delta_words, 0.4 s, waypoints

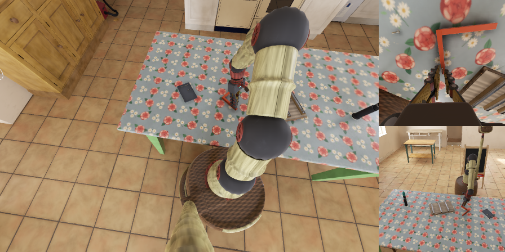R 295 810 516, 19 95 -24, 78 0 62, 12. Base. Camera 1623, 0 91 40, 100 0 0

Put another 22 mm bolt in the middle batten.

R left 5 down 3 away 7 tipnear 20 ccw 3 tipright 18 B500500500
